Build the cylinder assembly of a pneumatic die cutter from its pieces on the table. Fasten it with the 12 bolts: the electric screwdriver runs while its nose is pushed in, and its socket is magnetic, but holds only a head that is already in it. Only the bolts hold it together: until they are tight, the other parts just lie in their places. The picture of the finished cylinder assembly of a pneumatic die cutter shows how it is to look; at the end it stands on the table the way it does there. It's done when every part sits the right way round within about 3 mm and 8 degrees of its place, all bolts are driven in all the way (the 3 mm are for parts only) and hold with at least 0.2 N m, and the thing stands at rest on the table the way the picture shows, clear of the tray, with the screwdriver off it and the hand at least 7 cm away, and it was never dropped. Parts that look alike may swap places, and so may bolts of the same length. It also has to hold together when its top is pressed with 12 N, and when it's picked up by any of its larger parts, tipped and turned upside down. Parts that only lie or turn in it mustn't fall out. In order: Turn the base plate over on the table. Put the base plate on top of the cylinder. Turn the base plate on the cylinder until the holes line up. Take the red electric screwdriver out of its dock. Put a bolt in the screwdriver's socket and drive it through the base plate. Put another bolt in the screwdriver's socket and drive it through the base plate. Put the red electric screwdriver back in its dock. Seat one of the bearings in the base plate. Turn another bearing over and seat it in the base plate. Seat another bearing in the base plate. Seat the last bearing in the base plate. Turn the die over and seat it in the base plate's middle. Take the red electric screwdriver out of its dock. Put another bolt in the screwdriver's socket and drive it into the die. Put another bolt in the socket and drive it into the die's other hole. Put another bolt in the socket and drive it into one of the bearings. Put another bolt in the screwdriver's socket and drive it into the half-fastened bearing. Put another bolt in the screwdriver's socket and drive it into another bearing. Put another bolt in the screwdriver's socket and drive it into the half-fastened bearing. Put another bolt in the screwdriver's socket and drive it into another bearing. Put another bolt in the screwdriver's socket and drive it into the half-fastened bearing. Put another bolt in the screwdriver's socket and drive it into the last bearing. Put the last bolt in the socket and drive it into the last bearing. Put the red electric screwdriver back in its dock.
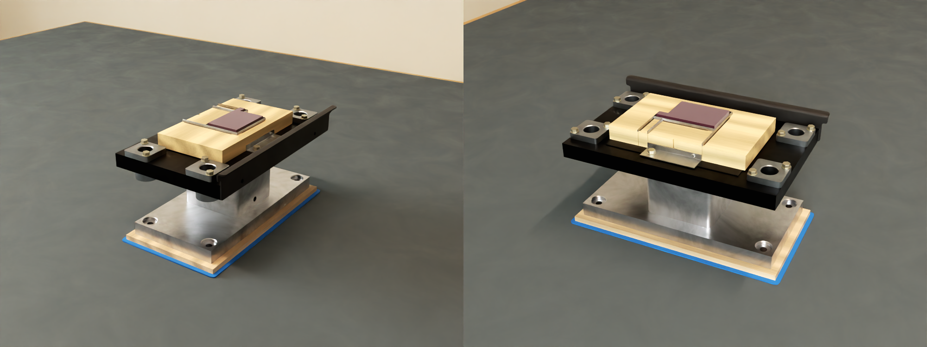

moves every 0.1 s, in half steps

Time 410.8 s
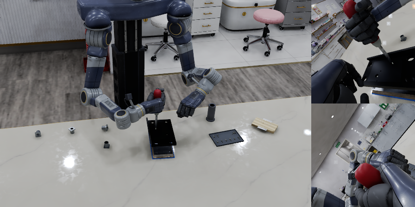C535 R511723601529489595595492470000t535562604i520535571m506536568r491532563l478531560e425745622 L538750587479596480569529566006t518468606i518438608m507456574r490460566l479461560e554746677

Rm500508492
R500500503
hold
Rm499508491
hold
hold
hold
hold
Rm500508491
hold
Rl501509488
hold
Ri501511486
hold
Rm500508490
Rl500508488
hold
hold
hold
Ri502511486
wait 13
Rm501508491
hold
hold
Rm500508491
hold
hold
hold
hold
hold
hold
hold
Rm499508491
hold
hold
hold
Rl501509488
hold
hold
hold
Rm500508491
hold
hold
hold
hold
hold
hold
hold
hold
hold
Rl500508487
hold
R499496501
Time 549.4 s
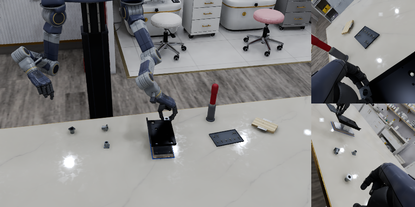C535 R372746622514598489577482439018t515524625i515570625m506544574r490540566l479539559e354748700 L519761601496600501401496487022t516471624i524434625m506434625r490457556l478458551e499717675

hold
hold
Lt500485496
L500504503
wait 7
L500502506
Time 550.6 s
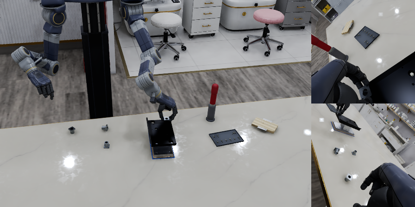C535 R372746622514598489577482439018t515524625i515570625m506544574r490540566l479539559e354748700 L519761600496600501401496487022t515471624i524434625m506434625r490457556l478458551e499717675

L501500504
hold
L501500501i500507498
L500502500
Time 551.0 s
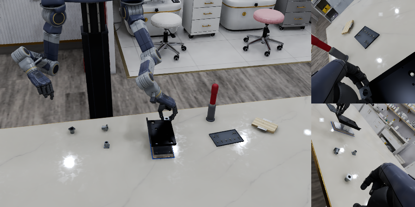C535 R372747622514598489577482439018t515524625i515570625m506544574r490540566l479539559e354748700 L519761600496600501401496487022t515471624i524434625m506434625r490457556l478458551e499717675

L499502501i499507498
L499502504m500507497
L497502506
L500502506
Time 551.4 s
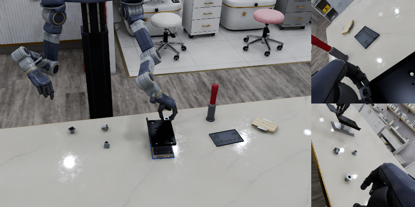C535 R372746622514598489578482439018t515524625i515570625m506544574r490540566l479539559e354748700 L519761601496600501401496487022t515471624i524434625m506434625r490457556l478458551e499717675

hold
L501504504
L503502503
hold
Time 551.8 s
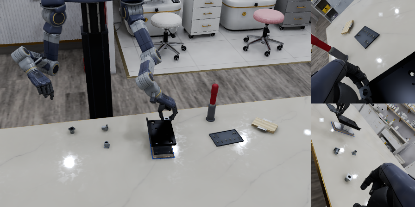C535 R372746622514598489577482439018t515524625i515570625m506544574r490540566l479539559e354748700 L519761601496600501401496487022t515471624i524434625m506434625r490457556l478458551e499718675

L501502501
L500502500
hold
L500502503
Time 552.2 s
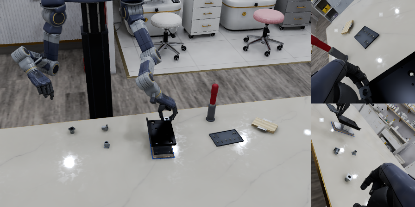C535 R372746622514598489577482439018t515524625i515570625m506544574r490540566l479539559e354748700 L519761600496600501401496487022t515471624i524434625m506434625r490457556l478458551e498717675

hold
hold
L501504504
hold
hold
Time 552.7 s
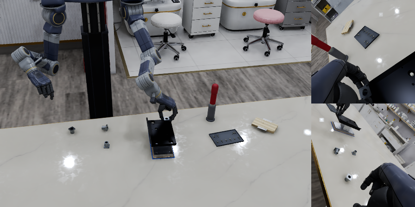C535 R372746622514598489577482439018t515524625i515570625m506544574r490540566l479539559e354748700 L519761600496600501401496487022t515471624i524434625m506434625r490457556l478458551e499717675

Lt502485495
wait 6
Lt501489498i499505499m499504499
Lt500497500i500502500m500501500
Lt500501500i500499500m500499500
Lt500502500i500498500m500498500
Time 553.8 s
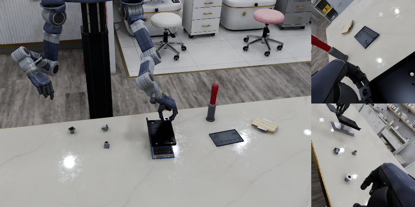C535 R372746622514598489577482439018t515524625i515570625m506544574r490540566l479539559e354748700 L519762601496600501401496487025t515473624i524433625m506433625r490457556l478458551e499718675

Lt500503500i500496500m500497500
L501500501t500503500m500496500
Lm500498500
Lt500502500i500499500r500502502l500501501
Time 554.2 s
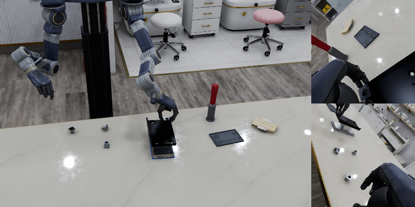C535 R372746622514598489577482439018t515524625i515570625m506544574r490540566l479539559e354748700 L519762601496600501401496487031t515476624i524430625m506430625r490457556l478458551e499718675

Lt500502500r500502506l500502505
Lm500499500r500500505l500501504
Li500499500r500500503l500501503
Lr500500502l500500502
Lt500505500i500495500m500496501r500500502
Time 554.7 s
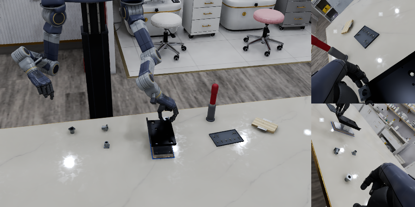C535 R372746622514598489577482439018t515524625i515570625m506544574r490540566l479539559e354748700 L519762600496600501401496487033t515477624i524429625m506429625r490459561l478460556e499718675

L499492501r500500502l501500502
L499484501r500500502
L500472503t500501500r500500502l500500502
L501466504r500500502l500500502
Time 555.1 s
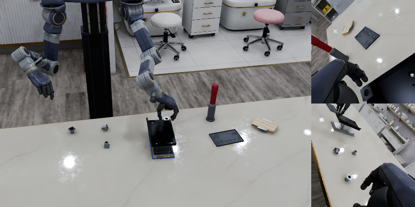C535 R372746622514598489577482439018t515524625i515570625m506544574r490540566l479539559e354748700 L519759600496600501401496487042t515482624i524424625m506425626r490459564l479460558e499717675

L500470503
L500480503r500501501
L500490503r500501501
L500496503
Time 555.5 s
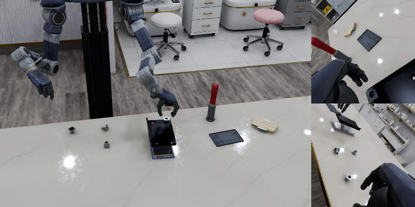C535 R372746622514598489577482439018t515524625i515570625m506544574r490540566l479539559e354748700 L519754601496600501401496487042t515482624i524424625m506425626r490460566l478460559e500716674

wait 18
Lt500498500i499502500m500502500
L499502501i499501500
L499506501t501492499i499504500m500504499r500500499l501500499
L499512501t501486498i500507499m500507498r500500497l500500497
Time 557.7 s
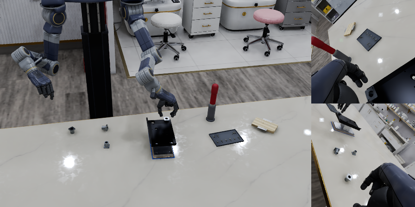C535 R372746622514598489577482439018t515524625i515570625m506544574r490540566l479539559e354748700 L519756600496600501401496487034t515477624i523427625m506428625r490460566l479460559e499716674

L499518501t501483496i500509498m500509497l501500497
L499520501t499503501i500501500m500499501r500500499l501500500
L500520503t499509502i500497501r500500502l500501502
L500516503l500500502
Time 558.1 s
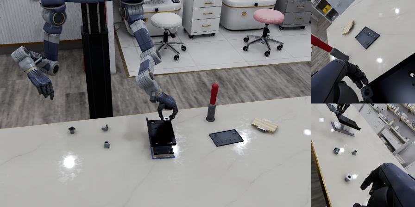C535 R372746622514598489577482439018t515524625i515570625m506544574r490540566l479539559e354748700 L519760600496600501401496487030t515475624i523430625m506430625r490460565l479461558e498717675

L500512503r500500502l500500502
hold
hold
L500500503t500497500i500502500m500502500
Lt500494500i500505500m500506500
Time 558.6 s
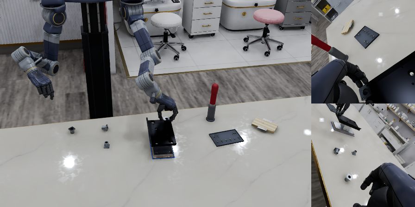C535 R372746622514598489577482439018t515524625i515570625m506544574r490540566l479539559e354748700 L519761600496600501401496487032t515476625i523430625m506429626r490460566l479461560e498718675

hold
L500498503t500495500i500505500m500506500
Lt500498499i500501499m500502499
Lt501492498i500503499m500504498r500500499l500500499
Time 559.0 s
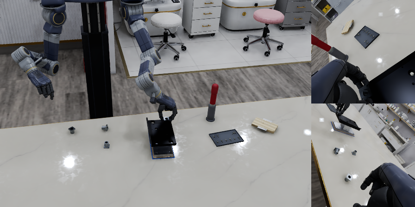C535 R372746622514598489577482439018t515524625i515570625m506544574r490540566l479539559e354748700 L519761601496600501401496487024t515473625i524434626m506434626r490460566l479461560e498718675

Lt502485496i499506498m500507497r500500497l500500497
Lt502482495i499508498m500508497
Lr500500497l501500497
Li499508498m500509497r500500497l501499498
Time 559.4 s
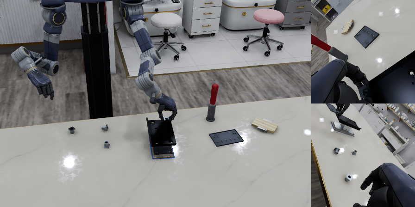C535 R372746622514598489577482439018t515524625i515570625m506544574r490540566l479539559e354748700 L519762601496600501401496487022t515471624i523434625m506434625r490460563l479461557e498718675

Lr500500497l501499498
Li499508498r500500497l500500498
Lt501483495m499508497r500500497l500500498
Ll500500498
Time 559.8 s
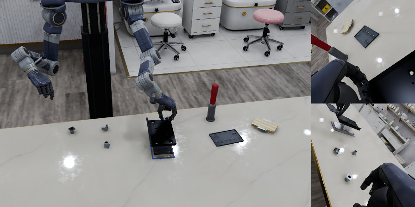C535 R372746622514598489577482439018t515524625i515570625m506544574r490540566l479539559e354748700 L518762601496600501401496487021t515471624i523435625m507435625r490460560l479460554e498718675

Lr500499498l500499498
hold
Lr500499498l500499499
Lr499499499l500499499
hold
Lr500498499
Lm500507497
hold
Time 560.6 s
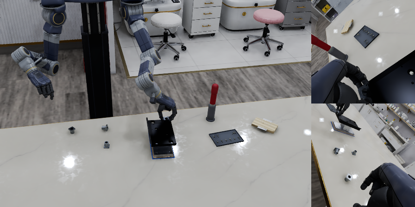C535 R372747622514598489577482439018t515524625i515570625m506544574r490540566l479539559e354748700 L518762601496600501401496487021t515471624i523435625m506436625r490457556l478458551e498718675

hold
L501496504
hold
L501498501
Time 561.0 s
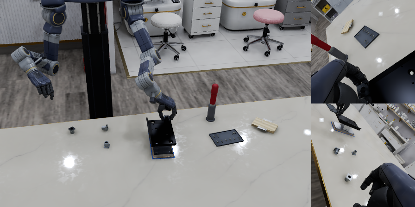C535 R372746622514598489577482439018t515524625i515570625m506544574r490540566l479539559e354748700 L519761601496600501401496487013t515466623i523437624m506438624r490457556l478458551e498718675

Li499507499m500506498
L501500501i499507498m500506498
L501500504
Lt502487496i499507498
